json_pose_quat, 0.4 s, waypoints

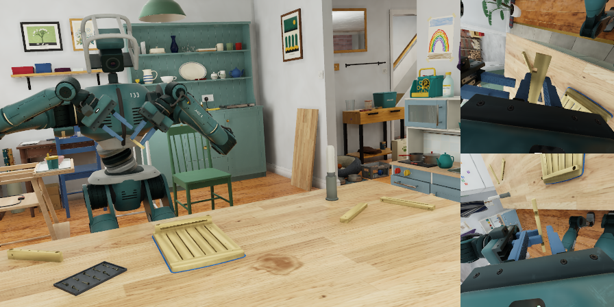R 422 -39 329, 0 71 -70, 0 -70 -71, 38. L 387 7 295, 0 -70 -71, 0 71 -70, 25. Base. Camera 1754 -230 447, -91 38 -16, 39 92 -8
{"right": {"position": [0.422, -0.039, 0.329], "rotation": [0.385, -0.923, 0.000, -0.001], "gripper": 0.038}, "left": {"position": [0.387, 0.007, 0.295], "rotation": [0.001, -0.001, 0.925, -0.381], "gripper": 0.025}, "base": [0.000, 0.000, 0.000]}

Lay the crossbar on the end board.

{"right": {"position": [0.423, -0.039, 0.329], "rotation": [0.384, -0.923, 0.001, -0.001]}, "left": {"position": [0.388, 0.008, 0.294], "rotation": [0.000, -0.003, 0.924, -0.383], "gripper": 0.000}, "base": [0.027, 0.051, 0.087]}
